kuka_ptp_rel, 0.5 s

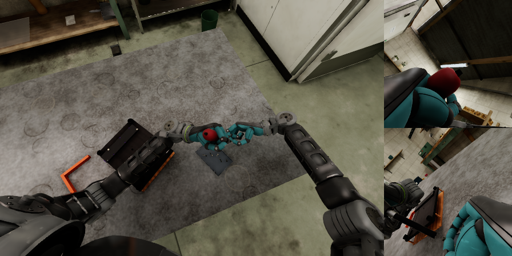R joints 55 27 -79 59 139 -83 -16, 435 -51 113, -92 33 -21, 38 90 -23, 0, tips 18 41 105, 19 54 107, 7 45 63, -10 43 56. L joints -3 12 -22 107 127 -63 -23, 341 -28 289, -55 -81 20, -76 38 -52, 0, tips 35 -62 103, 20 -36 70, 6 -35 70, -9 -31 64. Torso joints 360. Base. Camera 211 22 738, 33 14 -93, 40 -92 0

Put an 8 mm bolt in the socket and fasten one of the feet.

R: PTP_REL {A1 2.39, A2 -6.59, A3 -2.06, A4 -9.59, A5 -1.27, A6 -9.42, A7 0.61}
L: PTP_REL {A1 0.00, A2 -0.06, A3 -0.05, A4 -0.02, A5 -0.03, A6 0.03, A7 -0.03}
